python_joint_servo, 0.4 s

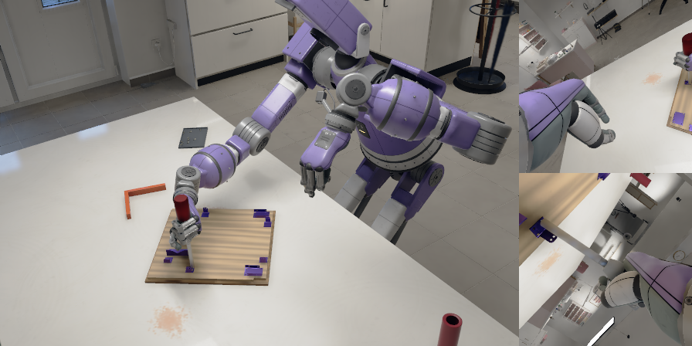R joints 82 -1 -30 49 -80 37 14, 744 99 146, 93 37 -6, -37 93 -3, 0, tips 35 64 102, 20 38 66, 5 38 66, -10 36 60. L joints 153 78 -94 120 79 -89 55, 470 331 319, 0 0 -100, -97 -25 0, 5, tips 15 -32 124, 15 -62 125, 7 -44 74, -10 -41 66. Torso joints 357. Base. Camera 1052 1084 983, -43 -72 -55, -84 54 -6
right.servo_j([1.423, -0.015, -0.531, 0.857, -1.401, 0.647, 0.239])
right.gripper.move(0.000)
right.move_thumb(0.035, 0.064, 0.102)
right.move_index(0.020, 0.038, 0.066)
right.move_middle(0.005, 0.038, 0.066)
right.move_ring(-0.010, 0.036, 0.060)
left.servo_j([2.673, 1.360, -1.636, 2.101, 1.373, -1.560, 0.960])
left.gripper.move(0.005)
left.move_thumb(0.015, -0.032, 0.124)
left.move_index(0.015, -0.062, 0.125)
left.move_middle(0.007, -0.044, 0.074)
left.move_ring(-0.010, -0.041, 0.066)
torso.move(0.357)
base.move(0.000, 0.000, 0.000)

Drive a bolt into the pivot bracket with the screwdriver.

right.servo_j([1.410, -0.021, -0.517, 0.848, -1.388, 0.650, 0.197])
right.move_thumb(0.034, 0.064, 0.102)
right.move_index(0.021, 0.045, 0.058)
right.move_middle(0.005, 0.046, 0.061)
right.move_ring(-0.011, 0.044, 0.054)
left.servo_j([2.672, 1.358, -1.637, 2.098, 1.372, -1.560, 0.959])
